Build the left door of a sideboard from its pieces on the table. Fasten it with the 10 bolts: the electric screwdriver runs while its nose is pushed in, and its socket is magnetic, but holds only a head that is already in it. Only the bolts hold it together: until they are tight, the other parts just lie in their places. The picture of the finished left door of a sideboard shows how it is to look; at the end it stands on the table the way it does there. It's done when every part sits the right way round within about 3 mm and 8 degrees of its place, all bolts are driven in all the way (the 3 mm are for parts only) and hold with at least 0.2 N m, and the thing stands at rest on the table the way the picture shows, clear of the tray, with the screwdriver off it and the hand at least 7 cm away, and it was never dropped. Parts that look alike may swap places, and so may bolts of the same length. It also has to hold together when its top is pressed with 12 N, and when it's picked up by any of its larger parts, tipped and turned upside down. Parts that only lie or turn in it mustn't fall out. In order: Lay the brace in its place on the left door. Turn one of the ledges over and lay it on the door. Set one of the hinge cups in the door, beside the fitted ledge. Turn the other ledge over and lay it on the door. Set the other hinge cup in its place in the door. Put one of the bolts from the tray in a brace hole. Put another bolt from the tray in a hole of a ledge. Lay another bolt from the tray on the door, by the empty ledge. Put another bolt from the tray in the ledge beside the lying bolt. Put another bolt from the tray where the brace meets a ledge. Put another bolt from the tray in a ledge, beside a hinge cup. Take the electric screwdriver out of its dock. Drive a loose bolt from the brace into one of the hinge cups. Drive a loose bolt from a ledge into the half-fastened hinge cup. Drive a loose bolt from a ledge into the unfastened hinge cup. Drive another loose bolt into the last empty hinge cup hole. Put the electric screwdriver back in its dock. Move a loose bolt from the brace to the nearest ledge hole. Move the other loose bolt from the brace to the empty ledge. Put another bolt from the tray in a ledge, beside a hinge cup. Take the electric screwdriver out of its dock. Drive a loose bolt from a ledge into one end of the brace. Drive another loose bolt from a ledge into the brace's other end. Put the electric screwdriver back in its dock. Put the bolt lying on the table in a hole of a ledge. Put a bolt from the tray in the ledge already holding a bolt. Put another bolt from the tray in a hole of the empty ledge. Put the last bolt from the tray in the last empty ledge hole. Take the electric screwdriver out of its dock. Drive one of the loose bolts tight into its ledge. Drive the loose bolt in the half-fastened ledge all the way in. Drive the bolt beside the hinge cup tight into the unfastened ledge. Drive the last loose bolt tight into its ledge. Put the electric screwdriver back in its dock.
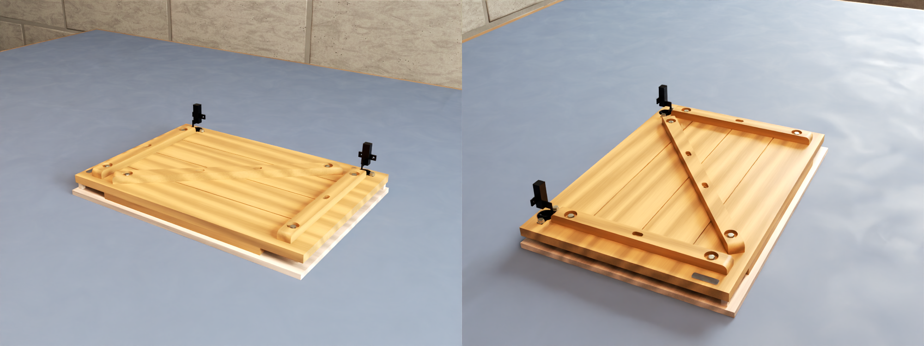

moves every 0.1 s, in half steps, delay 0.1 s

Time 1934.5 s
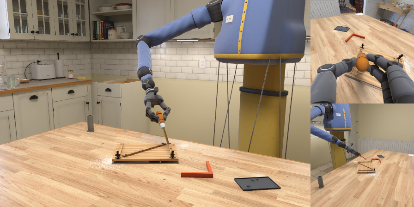C511 R507585609524557421405498470017t500476675i515519677m485512676e482484773

hold
R502496501
hold
R503496497498500499500
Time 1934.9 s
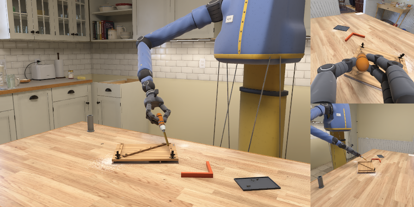C511 R507587609524556421405498470017t500476675i515519677m485512676e483486773

hold
hold
hold
hold
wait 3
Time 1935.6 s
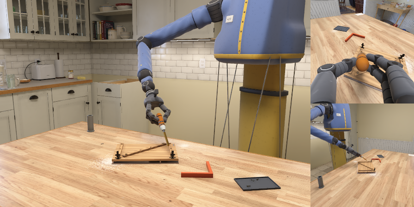C511 R507587608524556420405499470017t500476675i515519677m485512676e483486772

hold
hold
hold
hold
hold
hold
hold
hold
Rm500496499
hold
hold
hold
hold
Rm500495498
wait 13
R504500498499498504500
